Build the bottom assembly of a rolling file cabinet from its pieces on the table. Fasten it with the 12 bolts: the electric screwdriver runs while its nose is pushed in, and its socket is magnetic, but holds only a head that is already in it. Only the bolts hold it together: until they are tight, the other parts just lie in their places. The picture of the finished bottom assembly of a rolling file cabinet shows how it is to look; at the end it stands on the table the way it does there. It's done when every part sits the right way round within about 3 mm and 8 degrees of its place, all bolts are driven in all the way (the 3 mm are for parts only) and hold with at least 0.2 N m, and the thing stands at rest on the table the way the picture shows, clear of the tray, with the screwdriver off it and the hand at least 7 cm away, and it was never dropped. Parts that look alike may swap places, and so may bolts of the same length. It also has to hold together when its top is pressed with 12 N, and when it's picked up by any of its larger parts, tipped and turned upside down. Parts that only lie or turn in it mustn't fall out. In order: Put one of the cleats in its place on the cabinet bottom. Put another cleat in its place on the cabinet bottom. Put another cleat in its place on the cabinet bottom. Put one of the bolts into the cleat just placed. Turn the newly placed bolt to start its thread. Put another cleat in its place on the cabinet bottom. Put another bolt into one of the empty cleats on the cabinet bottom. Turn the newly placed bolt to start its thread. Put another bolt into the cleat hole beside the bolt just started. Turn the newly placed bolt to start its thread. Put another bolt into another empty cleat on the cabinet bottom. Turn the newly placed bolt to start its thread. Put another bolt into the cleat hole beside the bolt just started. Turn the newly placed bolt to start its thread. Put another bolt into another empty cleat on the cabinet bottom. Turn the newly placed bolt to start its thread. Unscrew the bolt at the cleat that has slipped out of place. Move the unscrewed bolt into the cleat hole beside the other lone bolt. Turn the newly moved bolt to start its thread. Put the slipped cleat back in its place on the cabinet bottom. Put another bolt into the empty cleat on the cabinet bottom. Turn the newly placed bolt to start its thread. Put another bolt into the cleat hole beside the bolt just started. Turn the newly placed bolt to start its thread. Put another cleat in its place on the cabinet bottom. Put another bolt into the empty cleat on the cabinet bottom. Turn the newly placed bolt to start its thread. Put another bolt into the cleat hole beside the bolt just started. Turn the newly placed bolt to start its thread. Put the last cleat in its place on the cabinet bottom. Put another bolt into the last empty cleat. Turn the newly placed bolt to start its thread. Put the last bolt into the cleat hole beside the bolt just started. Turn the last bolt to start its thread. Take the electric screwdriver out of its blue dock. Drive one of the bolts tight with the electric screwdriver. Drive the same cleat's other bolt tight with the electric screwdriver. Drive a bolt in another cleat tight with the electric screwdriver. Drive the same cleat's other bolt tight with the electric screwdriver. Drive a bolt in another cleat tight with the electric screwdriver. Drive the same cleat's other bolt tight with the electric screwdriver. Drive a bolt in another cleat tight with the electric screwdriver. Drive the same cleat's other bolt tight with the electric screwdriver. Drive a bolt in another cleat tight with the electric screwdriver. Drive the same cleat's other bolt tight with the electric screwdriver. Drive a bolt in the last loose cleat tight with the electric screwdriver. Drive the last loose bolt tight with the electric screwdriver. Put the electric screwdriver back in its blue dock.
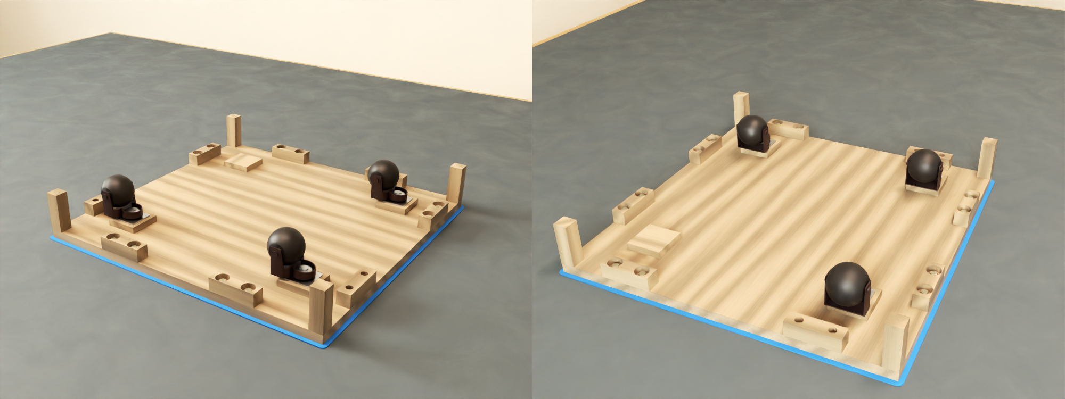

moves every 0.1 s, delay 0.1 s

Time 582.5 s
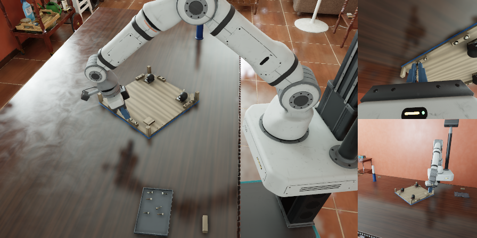C543 R455677448522597509465499594005e515563432

R509499551496491511500
R511499550496491511500
R513499549496491511500
R515500550495491510500
